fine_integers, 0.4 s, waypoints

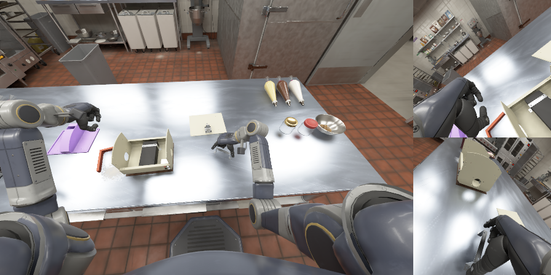R 472 -117 43, -7 4 -100, 49 87 0, 69, tips 15 -11 123, 15 104 124, 6 43 74, -10 41 66, -22 39 59. L 504 397 263, 14 0 -99, -99 0 -14, 3, tips 18 -34 106, 18 -60 108, 6 -44 74, -10 -40 66, -21 -39 60. Base. Camera 106 -4 672, 59 -5 -80, -7 -100 0
47211,-11686,4305,-7736,-29678,-305,6933,1517,-1061,12344,1540,10405,12427,623,4338,7405,-973,4058,6551,-2159,3949,5948,50389,39739,26276,-21467,21510,-1503,347,1759,-3361,10611,1837,-6009,10778,633,-4406,7375,-1008,-3973,6612,-2129,-3913,5963,0,0,0

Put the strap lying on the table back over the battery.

47310,-11771,4340,-7803,-29907,-237,6946,1533,-1121,12347,1492,10366,12439,625,4318,7389,-974,4057,6560,-2156,3949,5956,50427,39720,26265,-21474,21512,-1517,323,1764,-3362,10612,1808,-5928,10765,631,-4418,7306,-1010,-4053,6518,-2116,-3913,5927,3,-5,-3
